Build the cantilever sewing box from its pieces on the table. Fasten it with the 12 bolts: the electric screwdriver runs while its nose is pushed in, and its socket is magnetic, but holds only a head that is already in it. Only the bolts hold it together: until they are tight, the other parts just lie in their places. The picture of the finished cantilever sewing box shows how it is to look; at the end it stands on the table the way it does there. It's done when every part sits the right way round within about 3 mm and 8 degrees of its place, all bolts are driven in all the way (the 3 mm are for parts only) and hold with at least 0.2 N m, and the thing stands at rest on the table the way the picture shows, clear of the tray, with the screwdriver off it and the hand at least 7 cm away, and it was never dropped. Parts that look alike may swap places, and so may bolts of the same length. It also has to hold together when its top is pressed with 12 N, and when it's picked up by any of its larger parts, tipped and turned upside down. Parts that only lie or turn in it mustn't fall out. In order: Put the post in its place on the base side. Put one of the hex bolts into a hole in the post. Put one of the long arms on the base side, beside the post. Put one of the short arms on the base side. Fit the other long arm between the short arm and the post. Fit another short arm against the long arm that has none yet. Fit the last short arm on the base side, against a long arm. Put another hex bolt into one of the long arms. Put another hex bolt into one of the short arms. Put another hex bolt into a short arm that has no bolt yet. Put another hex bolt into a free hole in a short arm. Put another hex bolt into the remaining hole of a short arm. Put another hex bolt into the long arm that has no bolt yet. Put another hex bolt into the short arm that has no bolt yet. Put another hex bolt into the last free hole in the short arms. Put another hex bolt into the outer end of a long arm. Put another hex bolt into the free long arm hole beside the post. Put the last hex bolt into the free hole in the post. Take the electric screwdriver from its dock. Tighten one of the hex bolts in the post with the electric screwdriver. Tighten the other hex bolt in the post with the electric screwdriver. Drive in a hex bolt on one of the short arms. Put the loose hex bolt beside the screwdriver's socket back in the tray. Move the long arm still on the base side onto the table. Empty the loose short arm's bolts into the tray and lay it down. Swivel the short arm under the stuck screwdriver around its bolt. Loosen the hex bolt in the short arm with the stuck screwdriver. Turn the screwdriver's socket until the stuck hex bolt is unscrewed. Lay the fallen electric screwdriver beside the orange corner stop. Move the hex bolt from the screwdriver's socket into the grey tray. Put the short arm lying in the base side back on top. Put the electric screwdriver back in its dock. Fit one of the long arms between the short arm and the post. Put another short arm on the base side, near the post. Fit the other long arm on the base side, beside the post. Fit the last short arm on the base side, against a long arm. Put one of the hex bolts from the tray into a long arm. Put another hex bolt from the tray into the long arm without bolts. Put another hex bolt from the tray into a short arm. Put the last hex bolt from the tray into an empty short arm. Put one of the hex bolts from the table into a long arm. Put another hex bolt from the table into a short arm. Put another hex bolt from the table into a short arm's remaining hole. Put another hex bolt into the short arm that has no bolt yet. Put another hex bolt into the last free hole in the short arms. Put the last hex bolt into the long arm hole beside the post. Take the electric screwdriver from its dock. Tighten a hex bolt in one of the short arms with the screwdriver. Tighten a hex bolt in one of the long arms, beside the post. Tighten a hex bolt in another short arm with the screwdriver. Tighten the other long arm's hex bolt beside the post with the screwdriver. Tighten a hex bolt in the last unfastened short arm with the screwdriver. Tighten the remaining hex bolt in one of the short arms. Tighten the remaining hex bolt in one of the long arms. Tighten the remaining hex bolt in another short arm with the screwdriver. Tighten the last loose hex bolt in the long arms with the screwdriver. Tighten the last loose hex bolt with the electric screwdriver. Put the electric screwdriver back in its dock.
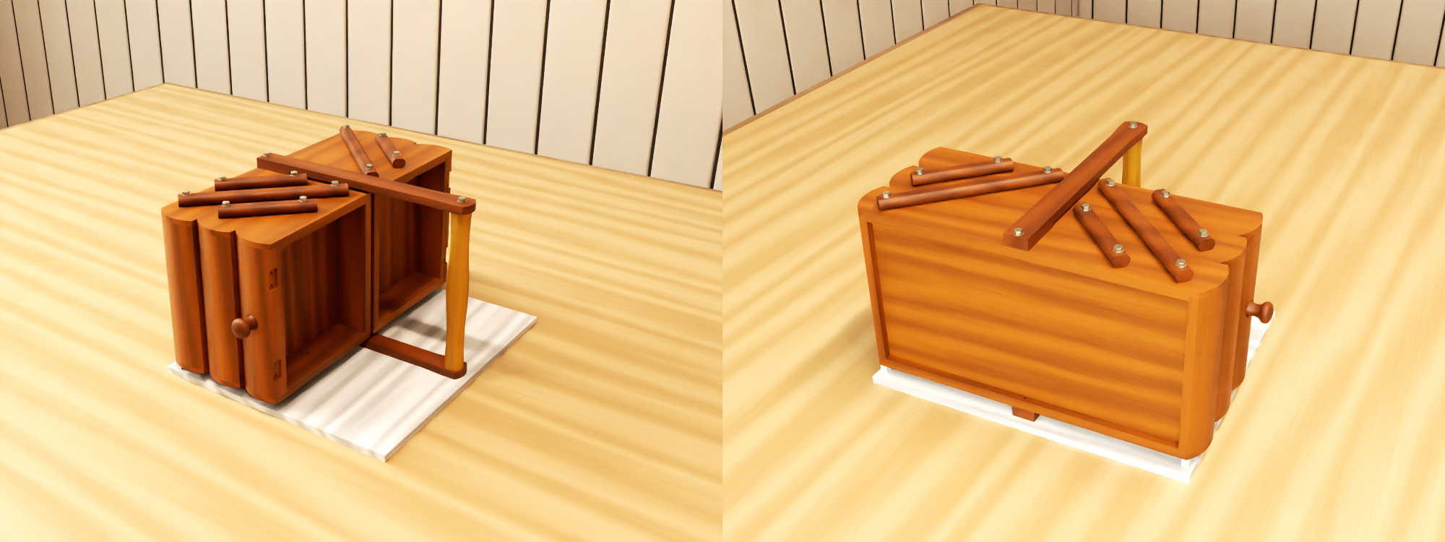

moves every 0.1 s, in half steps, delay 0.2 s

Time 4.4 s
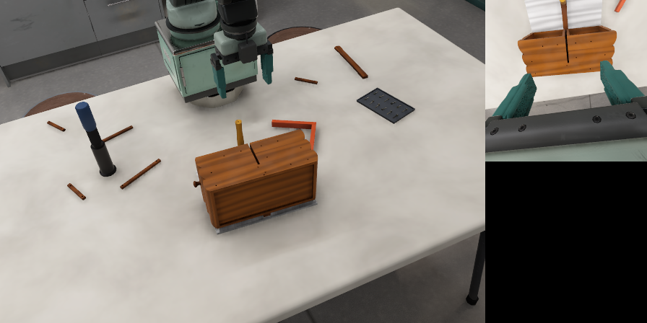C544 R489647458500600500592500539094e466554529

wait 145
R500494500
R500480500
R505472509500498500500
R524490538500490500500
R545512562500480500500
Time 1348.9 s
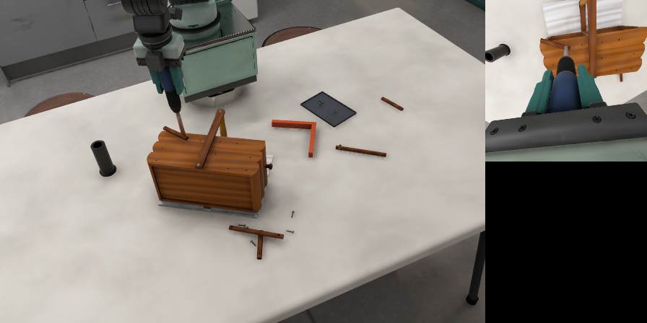C544 R447653469502600507598499482034e452551533

hold
hold
hold
hold
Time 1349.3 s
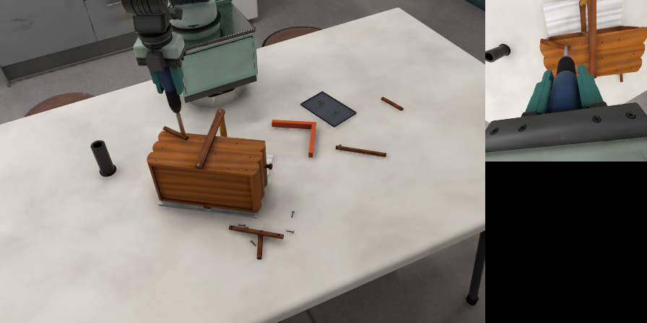C544 R447653469502600507598499482034e453551533

hold
hold
hold
hold
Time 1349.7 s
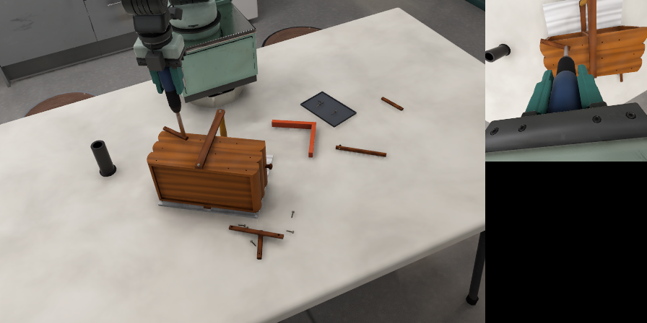C544 R447653469502600507598499482034e453551533

hold
hold
hold
hold
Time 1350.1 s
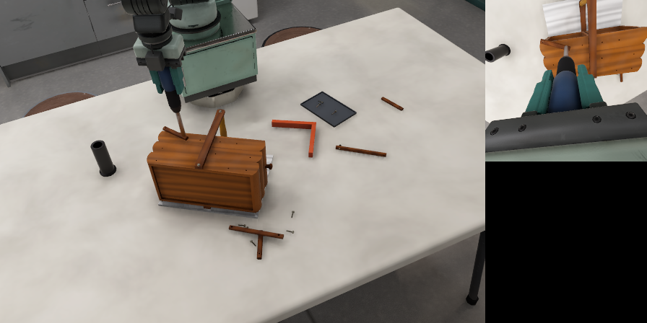C544 R447653469502600507598499482034e453551533

hold
R497500500
hold
hold
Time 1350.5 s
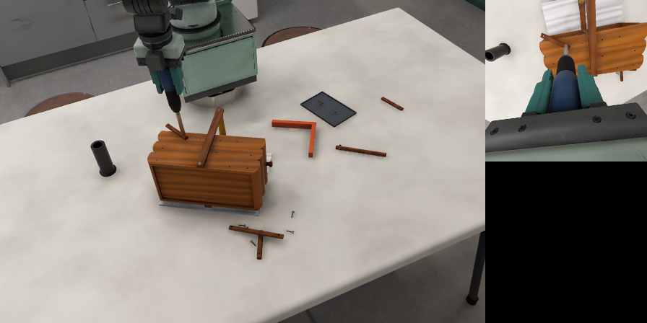C544 R447653469502600506598500482034e453551533

hold
hold
hold
hold
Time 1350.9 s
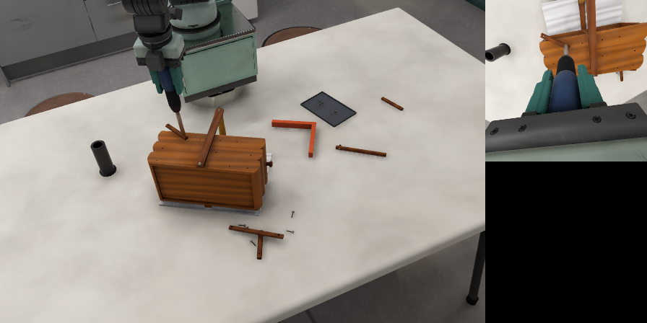C544 R447653469502600506598499482034e453551533

hold
hold
hold
R499504499
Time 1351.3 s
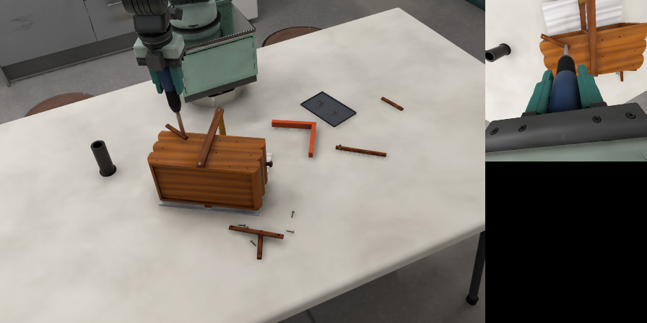C544 R447653469502600507598500482034e453551533

R496502501
hold
hold
R497502500500500503500
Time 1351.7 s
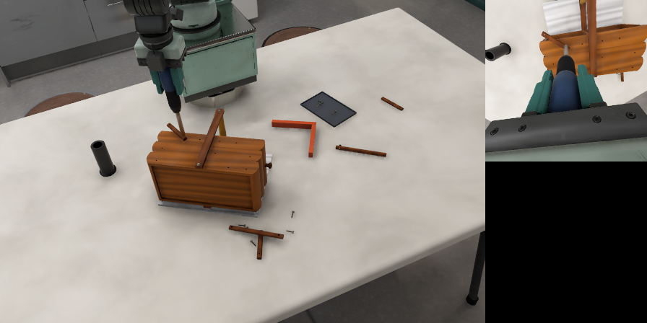C544 R447653468501600506598500482034e453551533

hold
R497502500
R497502503
hold
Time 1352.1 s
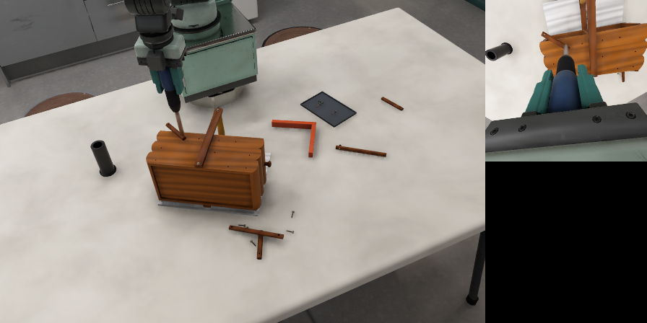C544 R447653469500600507598501483034e453551533

hold
R497502503
hold
hold
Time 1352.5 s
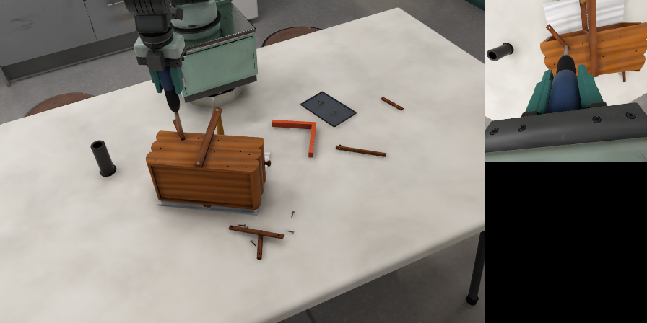C544 R446653469500600507598501483034e453551534

hold
hold
hold
hold
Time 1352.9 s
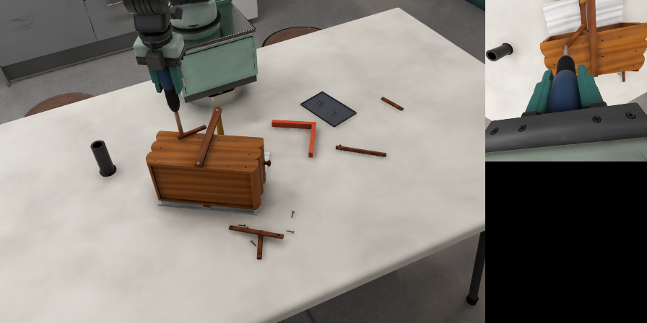C544 R446653469500600507598501482034e453551534

hold
R499502499499500501500
R499502499
hold
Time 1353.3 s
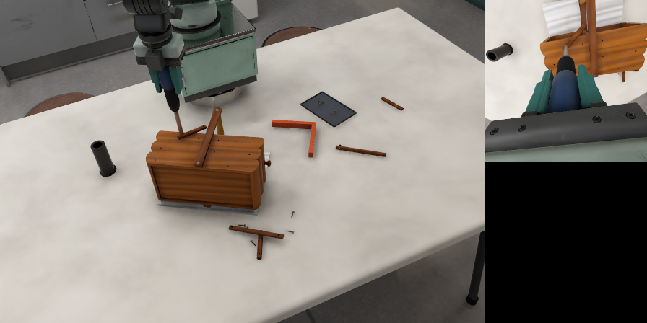C544 R446653469500600507598501483034e453551534

hold
hold
hold
hold
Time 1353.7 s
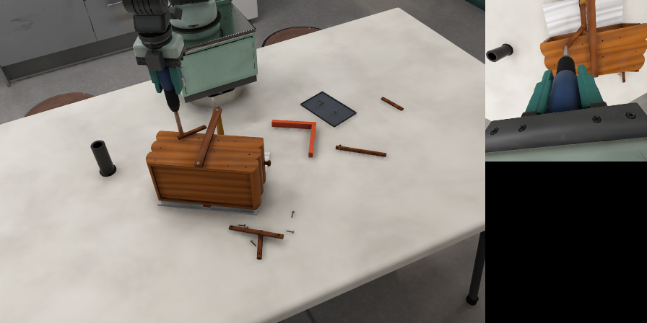C544 R446653469500600507598501482034e453551533

hold
hold
hold
hold
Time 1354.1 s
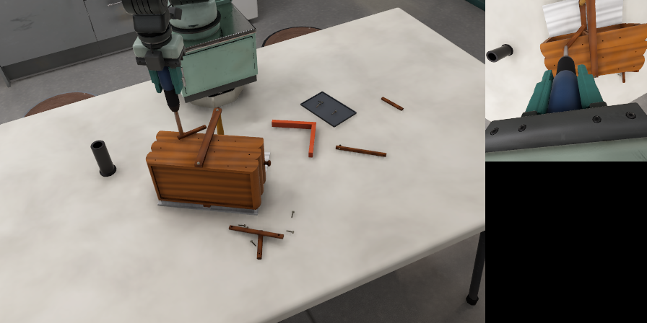C544 R446653469500600508598501482034e453551534

hold
hold
hold
R497500500
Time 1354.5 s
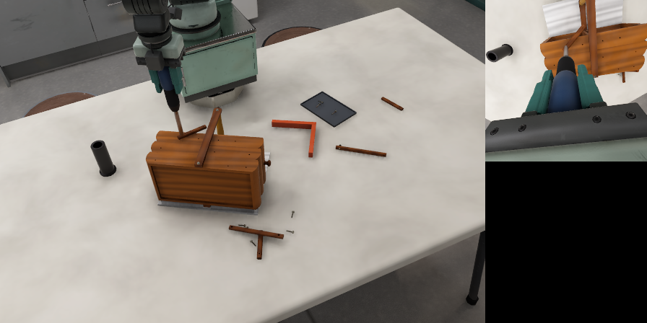C544 R446653469501600507598501482034e453551533

R494500500
R492500500
R496500498498500504500
hold
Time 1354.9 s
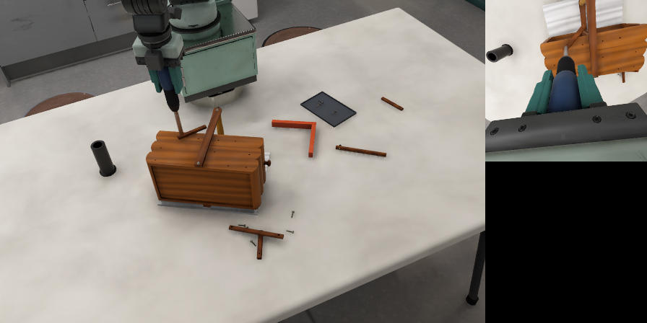C544 R446653470501600507598500482034e452551534

hold
R496504498497500506500
hold
R496502498
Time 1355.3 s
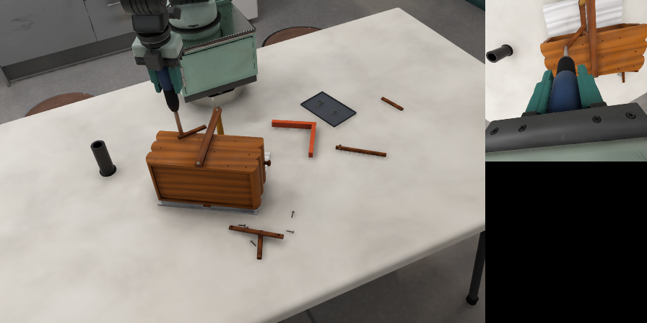C544 R446653469501600507598500482034e452551533

R496500498
hold
hold
hold
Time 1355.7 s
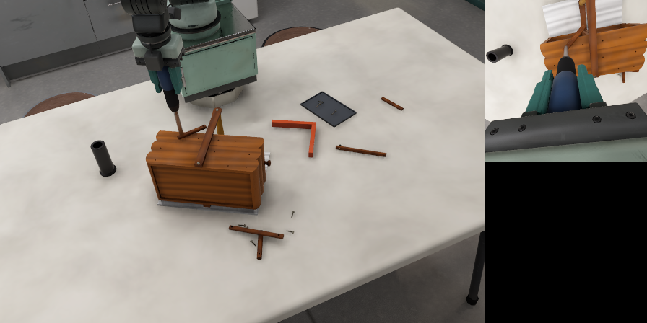C544 R446653469501600508598500482034e452551534

hold
hold
hold
hold
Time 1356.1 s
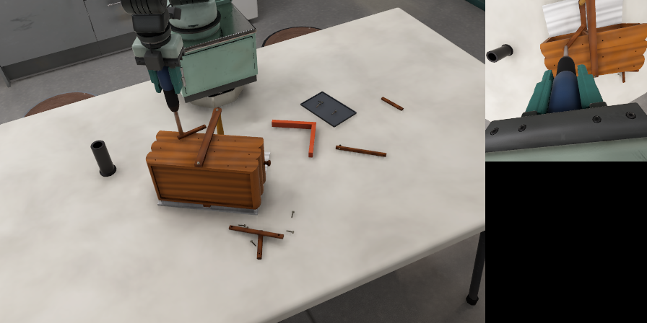C544 R446653469501600508598500482034e453551533

hold
hold
hold
hold
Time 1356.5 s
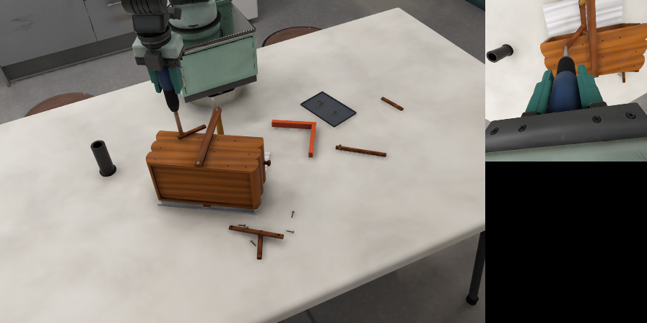C544 R446653469501600508598501482034e452551533

hold
hold
hold
hold
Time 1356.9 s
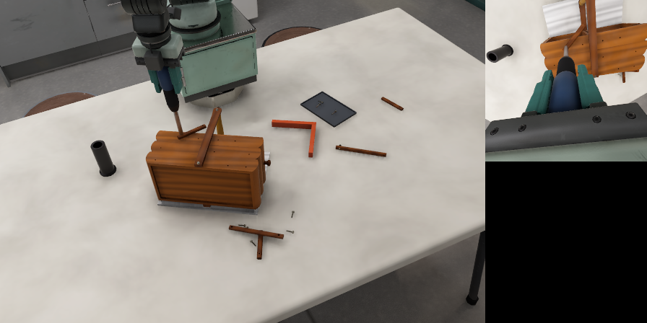C544 R446653469501600508598501482034e452551533

hold
hold
R497500500
R497500500497498506500
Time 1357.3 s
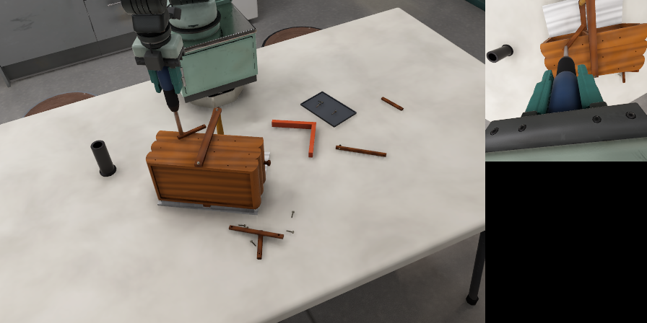C544 R446653469501600508598501482034e453551533

R497500500498498507500
R499500499498500507500
hold
hold
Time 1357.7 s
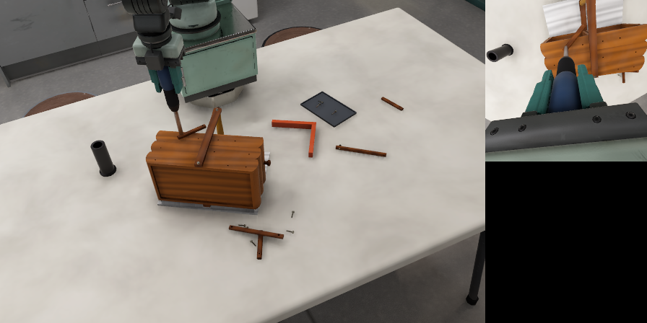C544 R446653470500600508599501483034e453551534

hold
hold
hold
hold
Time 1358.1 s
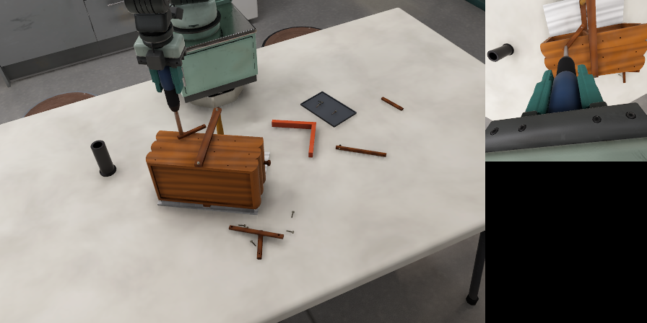C544 R446653470500600507598502483034e453551534

hold
hold
hold
hold
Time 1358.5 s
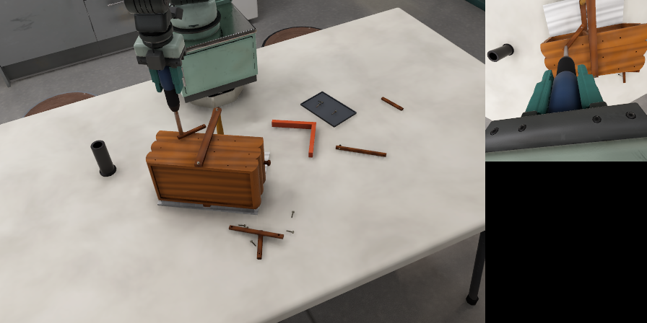C544 R446653470500600508598502483034e453551534

hold
hold
hold
hold
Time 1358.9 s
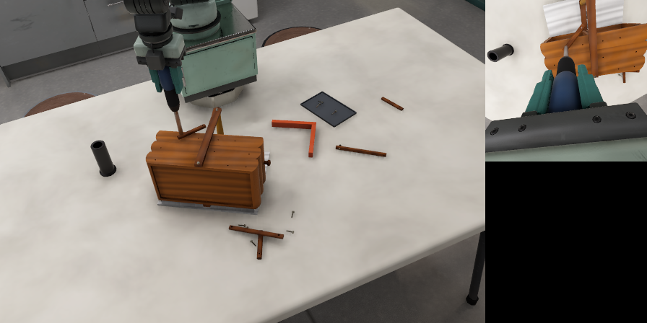C544 R446653470500600508598502483034e453551534

hold
hold
hold
hold
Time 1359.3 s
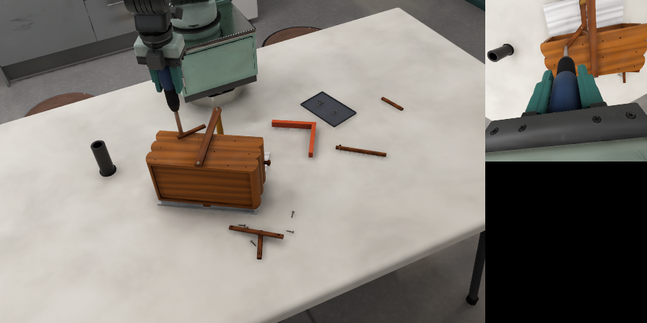C544 R446653470500600508598502483034e453551534

R496502498497500506500
hold
R496500498498500507500
hold
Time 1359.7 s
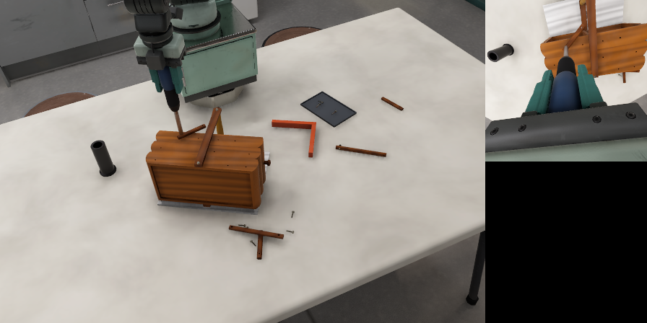C544 R446653470500600507598502483034e453551534

R496502498
hold
hold
hold
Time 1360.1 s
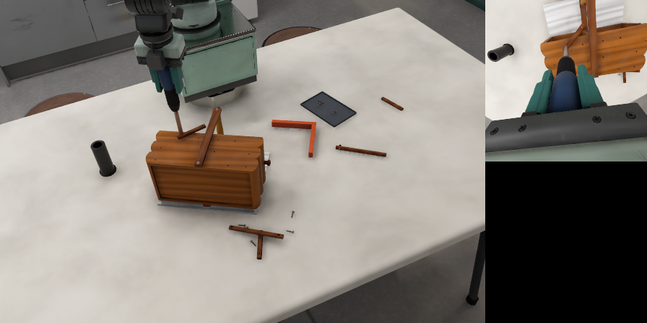C544 R447653469499600508598502483034e453551534

R496500498
hold
hold
hold
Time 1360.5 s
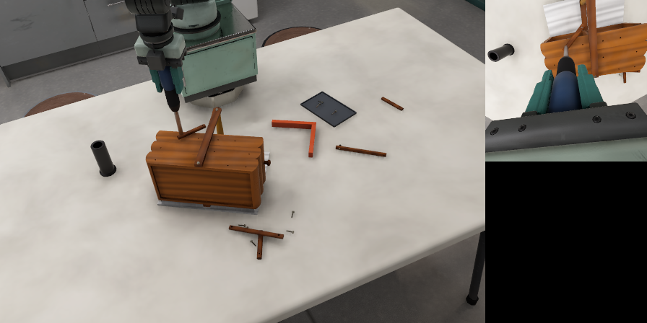C544 R447653469499600508598502483034e453551534

R496500498497500506500
hold
hold
hold
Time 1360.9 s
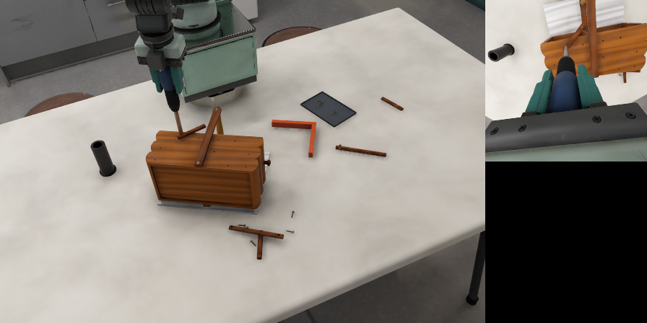C544 R447653469499600508598503482034e453551534

hold
hold
hold
hold
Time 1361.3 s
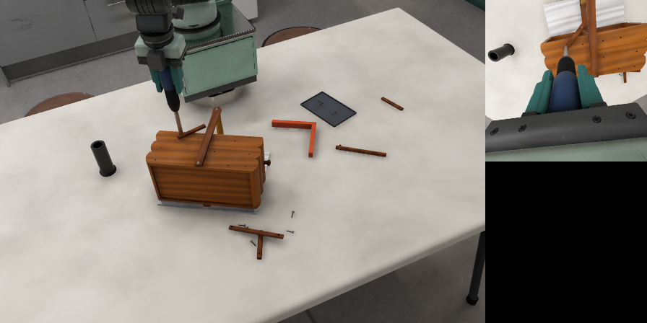C544 R447653469499600508598503482034e453551534

hold
hold
hold
hold
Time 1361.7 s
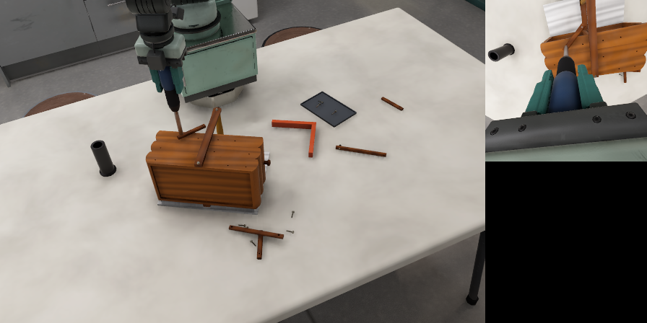C544 R447653469499600507598503482034e453551534

R497500500
R497500500497500506500
R497500500
R497500500498500507500
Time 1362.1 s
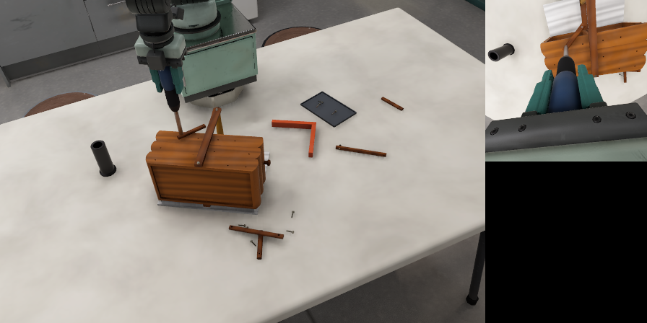C544 R447653469498600507598503482034e453550534

hold
hold
hold
hold
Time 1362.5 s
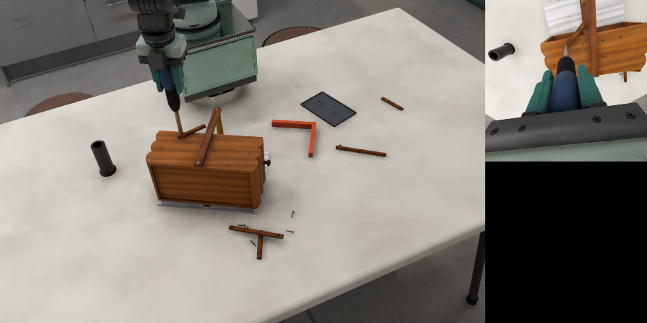C544 R447653470498600507598503482034e453550534

hold
hold
hold
hold
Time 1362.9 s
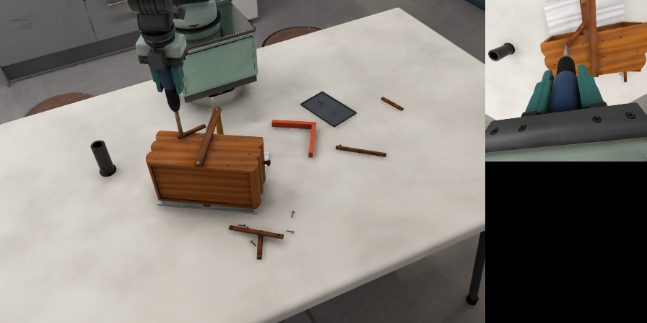C544 R447653470498600507598503482034e454550534

hold
hold
hold
hold
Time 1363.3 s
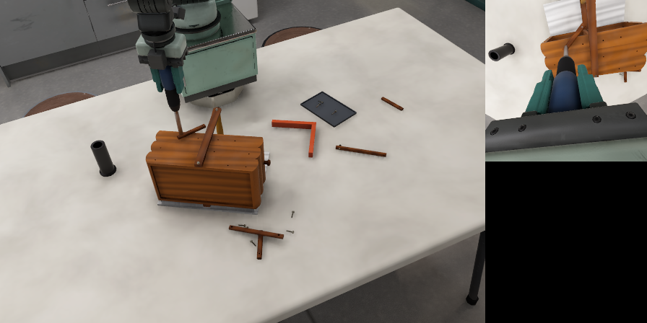C544 R447653470498600507598503482034e453550534

hold
hold
R497504500
R496502498
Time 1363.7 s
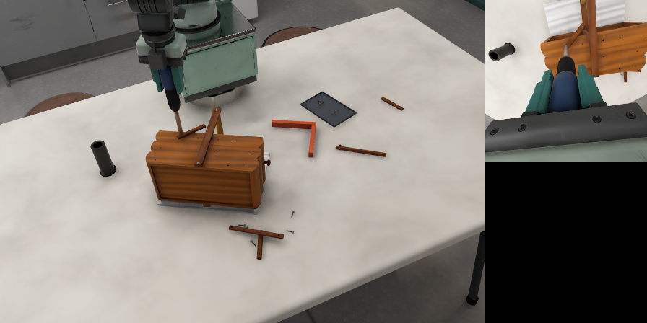C544 R447653470498600507598504482034e454550534

R496500498
R497502500
R497502500
hold
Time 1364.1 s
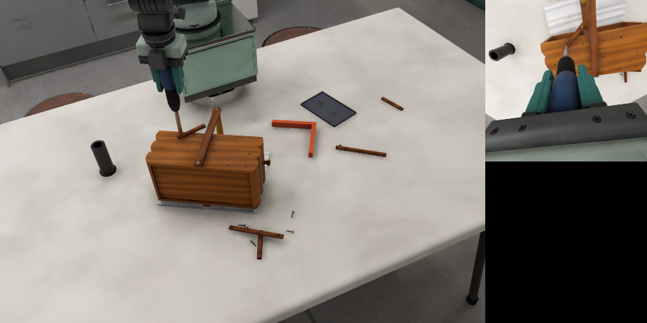C544 R447653470497600507598504482034e454550534

hold
R496502498497500506500
R497502497
R499500499
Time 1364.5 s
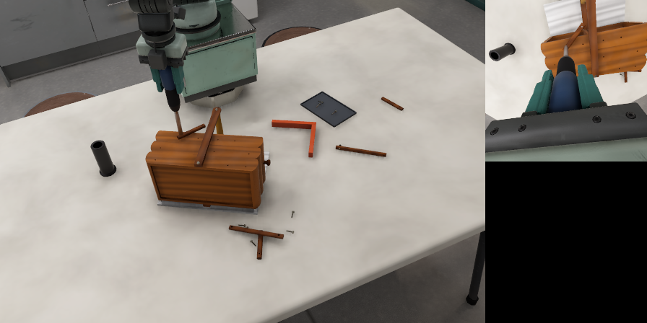C544 R447653470497600507598504482034e454550534

R499500499497498506500
R497502500497498506500
R497502497497500506500
hold
